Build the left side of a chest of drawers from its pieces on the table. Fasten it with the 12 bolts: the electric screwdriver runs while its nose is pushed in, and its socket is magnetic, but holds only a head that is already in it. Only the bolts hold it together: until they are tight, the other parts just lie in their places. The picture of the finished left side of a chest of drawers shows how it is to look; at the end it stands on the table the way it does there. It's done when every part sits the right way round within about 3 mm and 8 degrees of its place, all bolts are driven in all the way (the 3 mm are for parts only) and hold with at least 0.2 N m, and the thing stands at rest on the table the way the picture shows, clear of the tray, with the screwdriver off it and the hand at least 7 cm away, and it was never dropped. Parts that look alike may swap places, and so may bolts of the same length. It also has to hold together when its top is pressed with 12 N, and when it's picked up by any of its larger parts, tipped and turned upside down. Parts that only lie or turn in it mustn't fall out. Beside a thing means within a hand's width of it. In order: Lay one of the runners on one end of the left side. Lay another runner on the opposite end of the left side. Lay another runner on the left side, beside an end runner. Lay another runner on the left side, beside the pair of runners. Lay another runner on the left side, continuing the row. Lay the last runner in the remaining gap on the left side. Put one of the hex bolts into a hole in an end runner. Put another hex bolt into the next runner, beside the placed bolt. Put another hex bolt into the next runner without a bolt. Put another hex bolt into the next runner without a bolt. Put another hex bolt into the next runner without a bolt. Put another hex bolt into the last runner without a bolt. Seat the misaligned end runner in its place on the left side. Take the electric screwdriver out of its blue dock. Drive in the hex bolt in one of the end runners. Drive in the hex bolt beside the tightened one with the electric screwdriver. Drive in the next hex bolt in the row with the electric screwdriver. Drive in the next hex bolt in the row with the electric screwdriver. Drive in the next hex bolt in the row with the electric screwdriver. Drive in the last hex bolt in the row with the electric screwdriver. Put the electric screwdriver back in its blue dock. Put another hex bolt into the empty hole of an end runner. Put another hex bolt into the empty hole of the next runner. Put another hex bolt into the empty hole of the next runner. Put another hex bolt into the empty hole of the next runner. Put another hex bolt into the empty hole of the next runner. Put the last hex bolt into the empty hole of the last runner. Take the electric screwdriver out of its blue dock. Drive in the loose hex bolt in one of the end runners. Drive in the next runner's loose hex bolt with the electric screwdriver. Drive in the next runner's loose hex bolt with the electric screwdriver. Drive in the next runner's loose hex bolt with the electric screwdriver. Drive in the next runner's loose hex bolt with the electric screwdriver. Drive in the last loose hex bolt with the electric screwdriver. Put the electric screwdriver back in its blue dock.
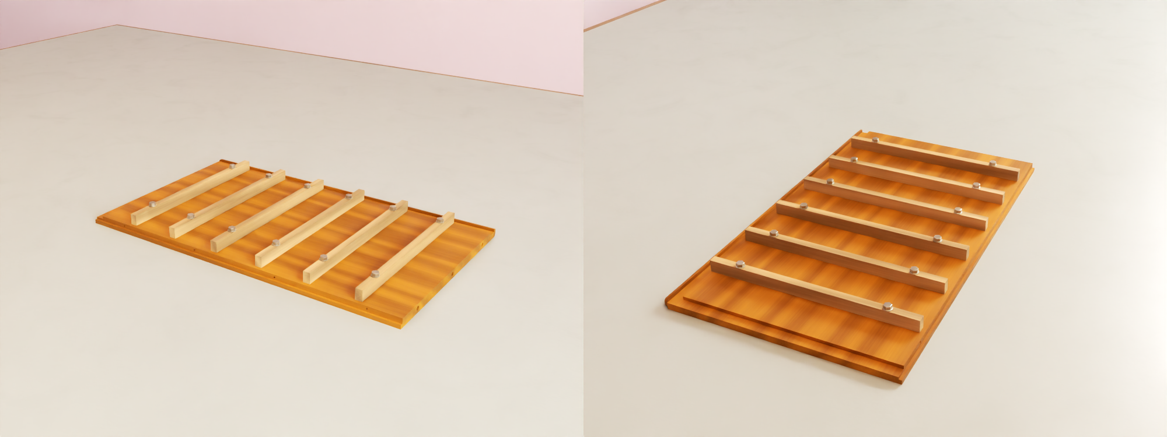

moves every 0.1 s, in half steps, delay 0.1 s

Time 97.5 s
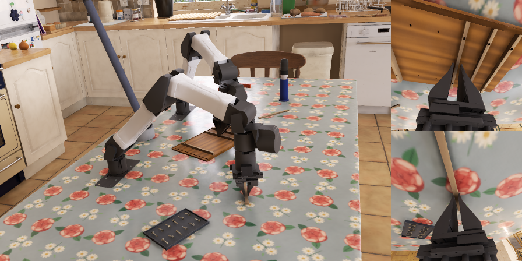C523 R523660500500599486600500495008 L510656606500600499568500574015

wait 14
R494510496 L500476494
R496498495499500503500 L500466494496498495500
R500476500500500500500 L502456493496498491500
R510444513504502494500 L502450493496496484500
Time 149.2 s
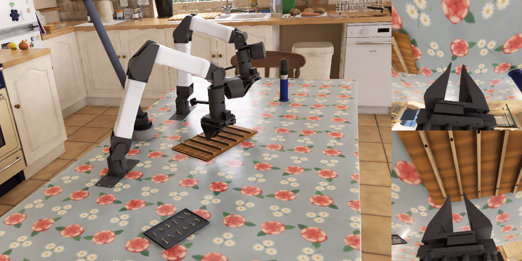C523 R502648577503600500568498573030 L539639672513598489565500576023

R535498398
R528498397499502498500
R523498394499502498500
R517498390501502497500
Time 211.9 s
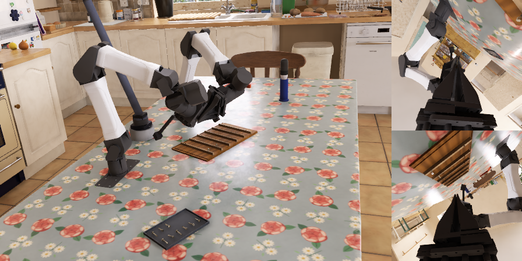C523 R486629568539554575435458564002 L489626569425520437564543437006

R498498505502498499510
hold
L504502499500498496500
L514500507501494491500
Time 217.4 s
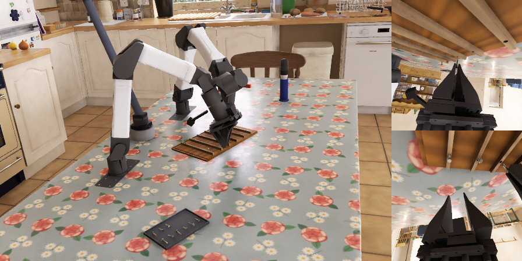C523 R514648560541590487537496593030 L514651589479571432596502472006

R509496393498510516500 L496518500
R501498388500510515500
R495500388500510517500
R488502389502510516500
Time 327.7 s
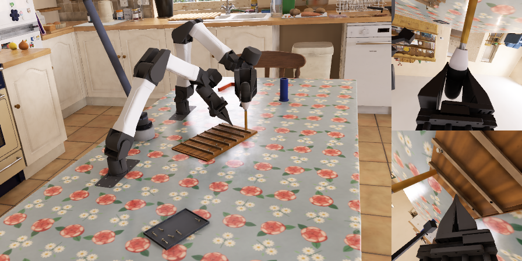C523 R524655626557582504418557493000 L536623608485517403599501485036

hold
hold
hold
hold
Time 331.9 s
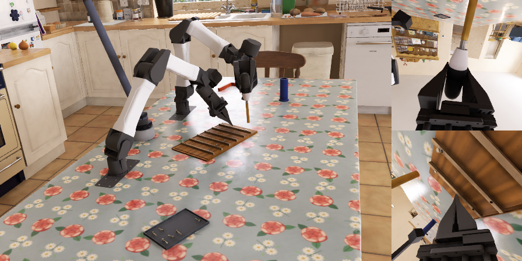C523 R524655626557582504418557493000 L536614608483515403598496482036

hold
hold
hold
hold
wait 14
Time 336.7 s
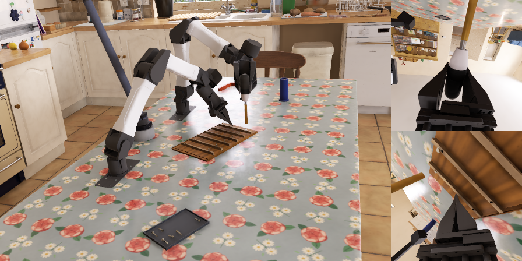C523 R524655626557582503418557493000 L536615608483515403598498482036

R467562487490500519500 L475458474492524490500
R481534495494500511500 L469458471493528492500
R488512498496500506500 L469458471491528493500
R495488504501500502500 L472462472491526493500
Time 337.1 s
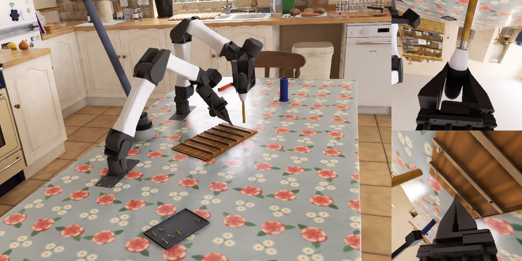C523 R524655626557582503418557493000 L531613605472516405596498472036

R501464508503500497500 L476468477491520493500
R500452500 L484478481491514493500
R495450483503500501500 L490490487491508495500
R482456464503500507500 L494496490491506495500
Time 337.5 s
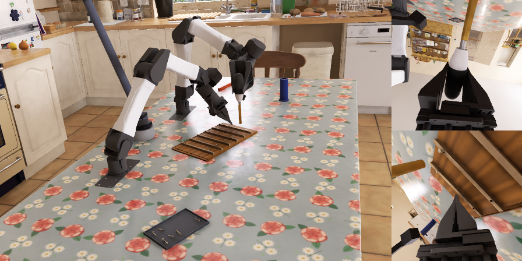C523 R524653625556583502418556493000 L528613602465517408594499465036

R468472450504502511500 L494496491
R464506452503502512500 L494494491
R467542472498502512500 L494492491493506494500
R477552492 L494488491
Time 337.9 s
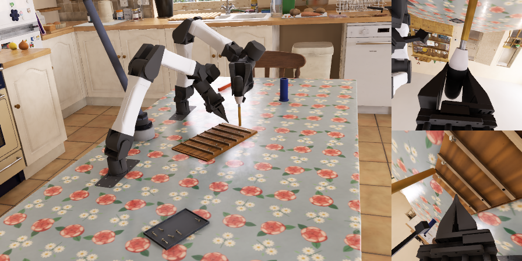C523 R518651619551586503414551493000 L528615602465516408594499465036

R490538495498502505500 L496486491
R490534497498500507500 L496486491
R483540496497500510500
R472550494495500515500 L499486492
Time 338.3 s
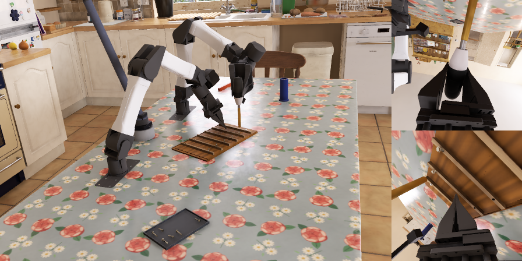C523 R517655618549587502413549493000 L528616602465517408593500464036

R463564487494500522500
R448580482492500529500
R434596474489500539500
R424608470487500544500
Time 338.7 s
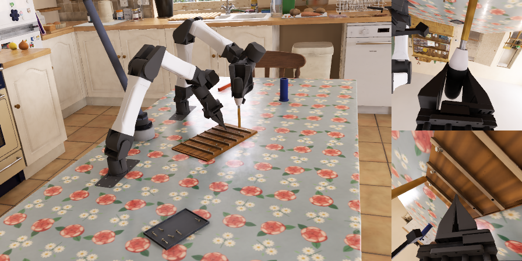C523 R517655618549587502413549493000 L528616602465517408593500464036

R415618469487500548500
R414620467
R412620468487502550500
hold
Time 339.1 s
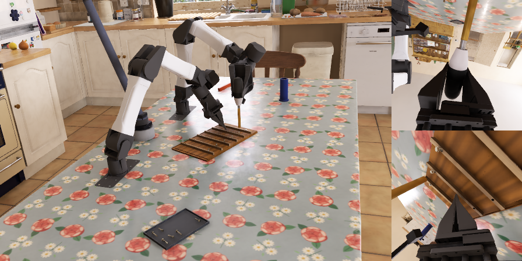C523 R517655618549587502413549493000 L528616602465517408593500464036

hold
hold
hold
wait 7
L498486490
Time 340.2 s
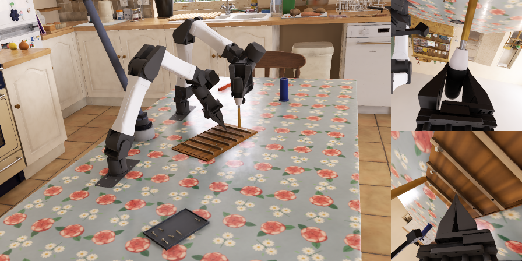C523 R517655618549587502413549493000 L528616602465517408593500464036

L497488488
L497492488
L497492488
L497492488
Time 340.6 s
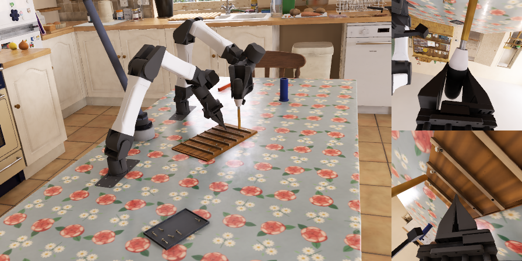C523 R517655618549587502413549493000 L527617601465517408593500464036

L497492486
L497492486
L497492488
L496490491
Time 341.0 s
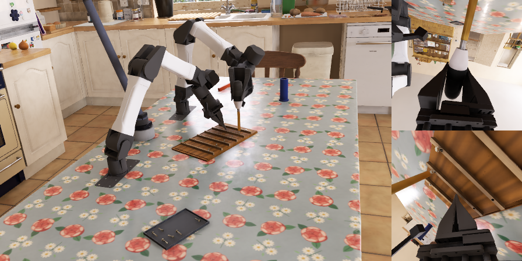C523 R517655618549587502413549493000 L527619600464517408593500464036

L497490493
L497492493494502496500
L498496494
L498498494497502497500
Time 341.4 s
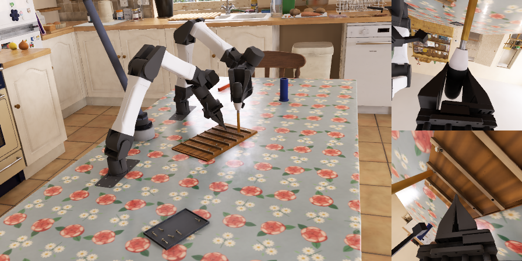C523 R517655618549587502413549493000 L527620600465516408593500464036

L497500497499502498500
L500496500499498496500
L501496504501498497500
L502500506501496497500
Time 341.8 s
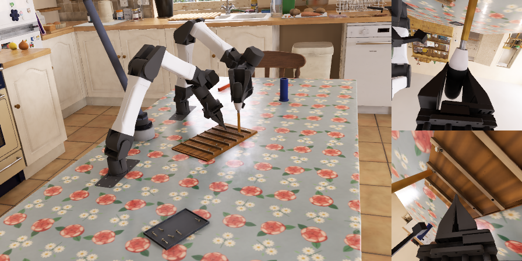C523 R517655618549587502413549494000 L527621600466517408594500465036

L500498504
hold
hold
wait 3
L501506504503498501500
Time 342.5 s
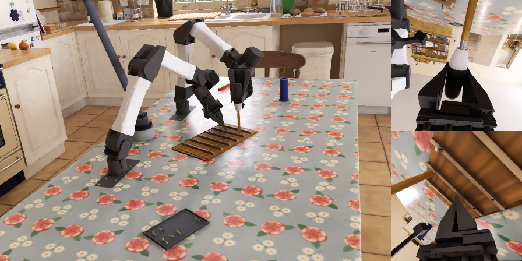C523 R517655618549587502413549494000 L527621600466517408594500466036

L503520503507498506500
L503540507513496510500
L501560513519492516500
L497582519526490522500
L492602524532486526500
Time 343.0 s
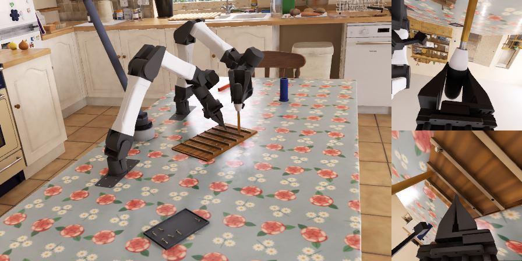C523 R517655618549587502413549494000 L527622600466518408594500465036

L490612530534486527500
L489614532537484528500
L487616533
hold
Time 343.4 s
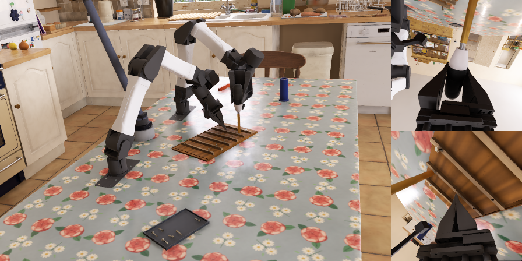C523 R517655618549587502413549494000 L527622600466517408594500465036

hold
hold
hold
hold
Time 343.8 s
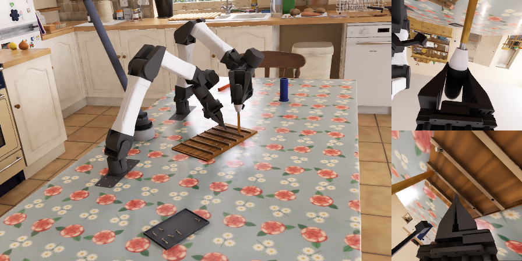C523 R517655618549587502413549494000 L527622600466517408594500465036

hold
hold
L487616533
hold
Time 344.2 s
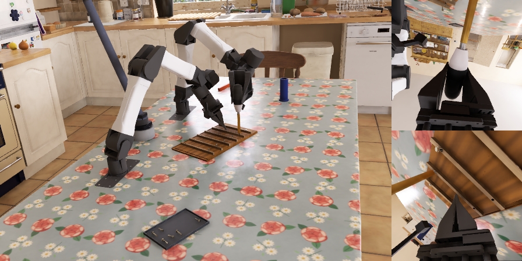C523 R517655618549587502413549494000 L527622600466517408594500465036

hold
hold
hold
L487616533
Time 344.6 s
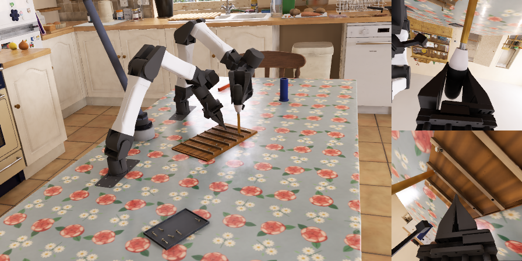C523 R517655618549587502413549494000 L527622600466517408594500465036

hold
hold
hold
L487616533
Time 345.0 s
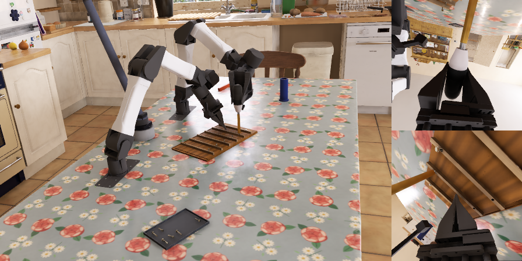C523 R517655618549587502413549494000 L527622600466517408594500465036

hold
L488616535
hold
hold
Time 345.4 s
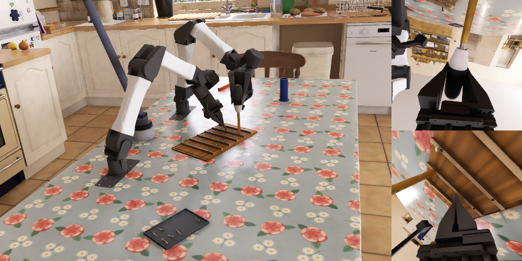C523 R517655618549587502413549494000 L527623600466517408594500465036

hold
hold
L490616534
hold
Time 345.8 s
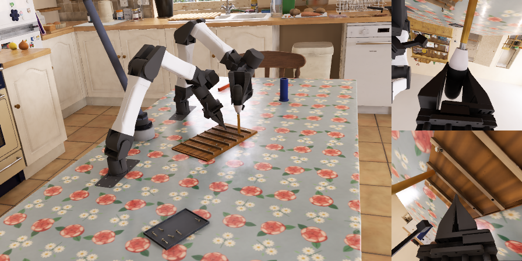C523 R517655618549587502413549494000 L527623600466517408594500465036

hold
hold
L489616532
hold
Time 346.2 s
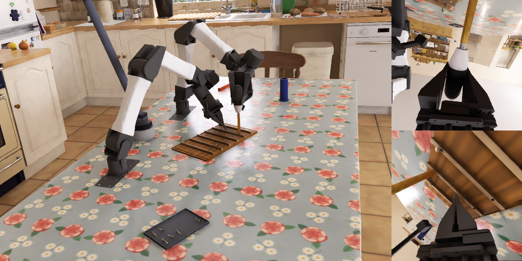C523 R517655618549587502413549494000 L527623600466517408594500465036

hold
hold
hold
L489616532
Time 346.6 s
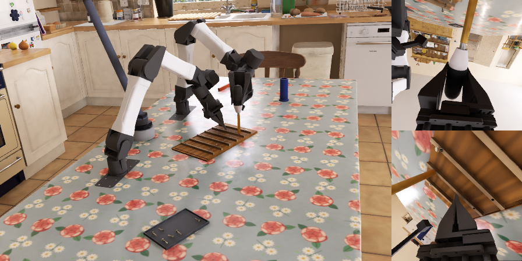C523 R517655618549587502413549494000 L527623600466517408594500465036

hold
hold
L487616533
hold
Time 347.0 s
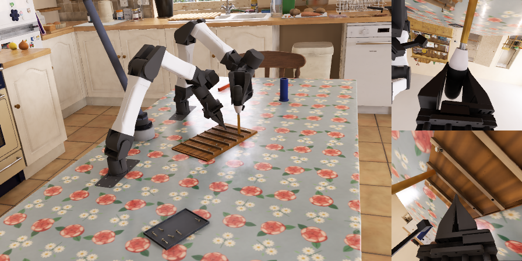C523 R517655618549587502413549494000 L527623600466517408594500465036

hold
hold
hold
hold
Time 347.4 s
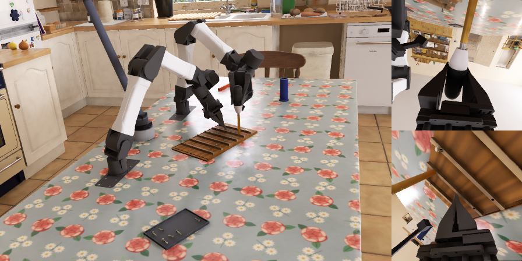C523 R517655618549587502413549494000 L527623600466517408594500465036

L487616533
hold
hold
hold
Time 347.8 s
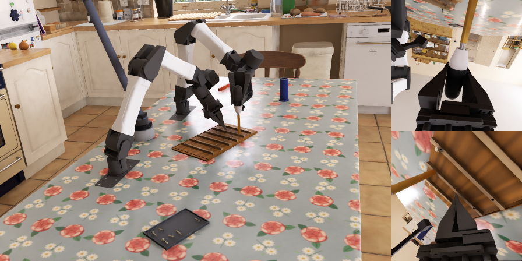C523 R517655618549587502413549494000 L527623600466517408594500465036

hold
hold
hold
hold
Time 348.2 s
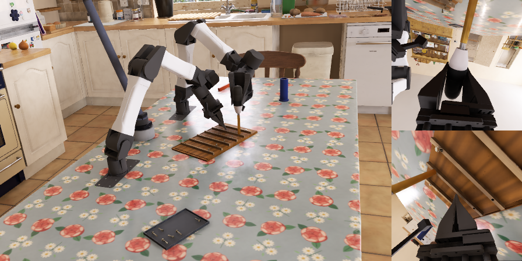C523 R517655618549587502413549494000 L527623600466517408594500465036

hold
L487616533
hold
hold
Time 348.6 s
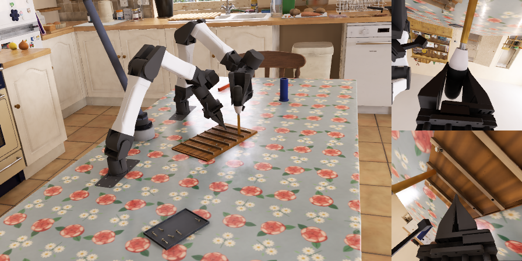C523 R517655618549587502413549494000 L527623600466517408594500465036

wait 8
L488608530537486528500
L493584520528488523500
L498554512519492516500
L505518502507496508500
L505484496497502497500
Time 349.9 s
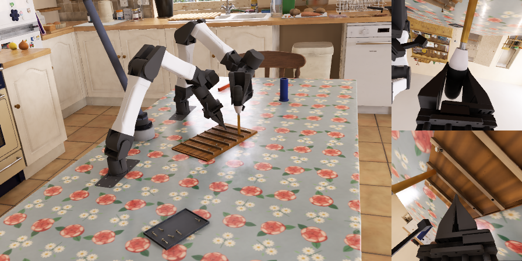C523 R517655618549587502413549494000 L527623600466517408594500465036

L506454493489506487500
L503428492481508479500
L500410489478510476500
L500396489475512474500
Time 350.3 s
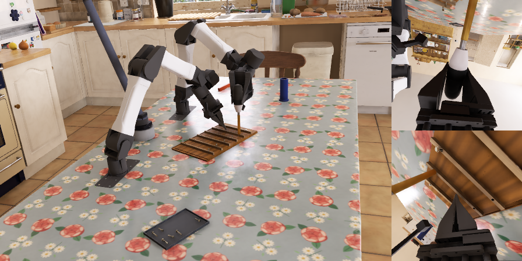C523 R517655618549587502413549494000 L527622600465516408593500464036

L503392490
L500392489
L500412496479508480500
L496442500487506490500
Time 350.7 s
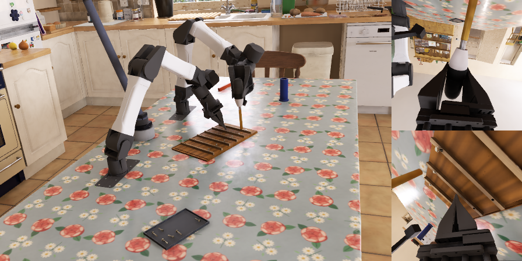C523 R517655618549587502413549494000 L528614600465514407593492464036

L496462500494506496500
L496464500495504498500
L499462496493504494500
hold
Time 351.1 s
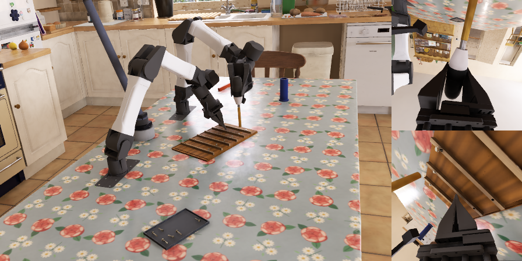C523 R517655618549587502413549494000 L527614600464515408593497464036

hold
hold
hold
hold
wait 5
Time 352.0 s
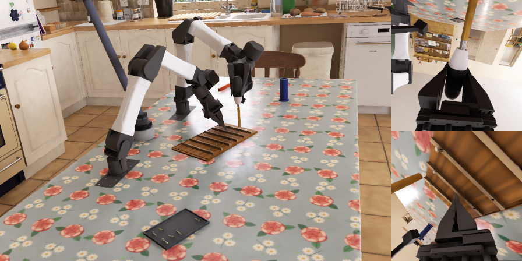C523 R517655618549587502413549494000 L527614600464515408593497463036

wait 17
R417614470488500546500 L499462492489506489500
R427602477488500541500 L490464487488510492500
R443582482491500532500 L484460481488514492500
R463556489493500520500 L475456474490516491500
R481522497497500510500 L470454469491518493500
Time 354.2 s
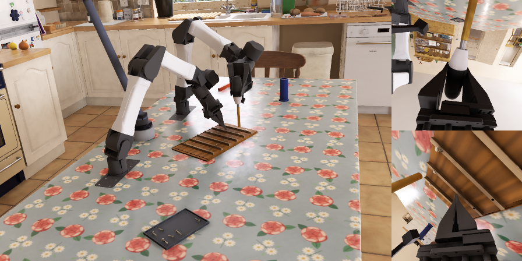C523 R517655618550587502413550494000 L526614599462515409592497462036

R499482503502500499500 L469458471491518495500
R501458497503500497500 L475470474492514497500
R495448481 L479484478494510496500
R487450467505498496500 L486492482494506496500
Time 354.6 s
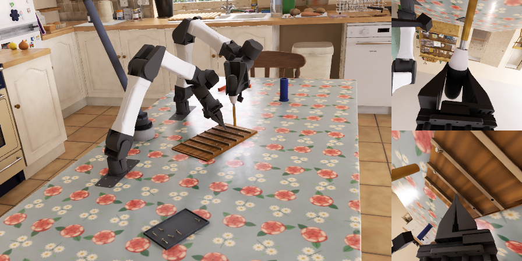C523 R516654617549587501413549493000 L521612595457516411590499456036

R477464453507496495500 L492494486
R472496451 L495494487
R474532467499500498500 L496494489
R480546487496500501500 L496494491
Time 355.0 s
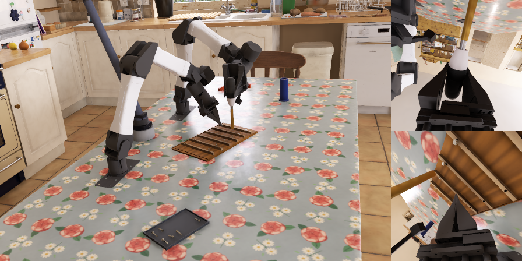C523 R512650610551586504414551493000 L520614594456516412590499456036

R488536492
R488528496497500503500 L496488491
R483532494495500509500
R473542491495500515500 L496486491
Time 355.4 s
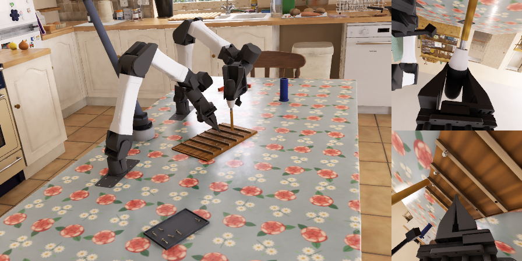C523 R510655608550586503414550492000 L519615594456516412590499455036

R463552489493500520500 L499486492
R450568483491498527500
R435582476489500537500
R423594472488500541500
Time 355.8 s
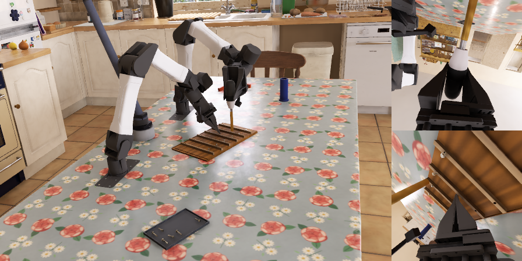C523 R510655608550586503414550492000 L519616594456516412590500455036

R415602469486500546500
R410604469487500548500
R410604467
hold
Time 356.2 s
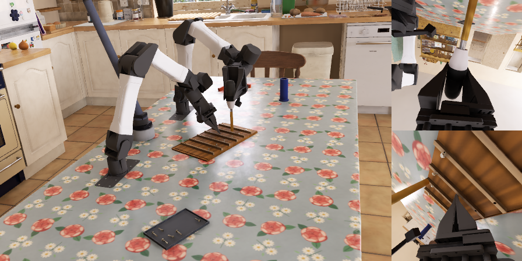C523 R510655608550586503414550492000 L519616594456516412590500455036

hold
hold
hold
hold
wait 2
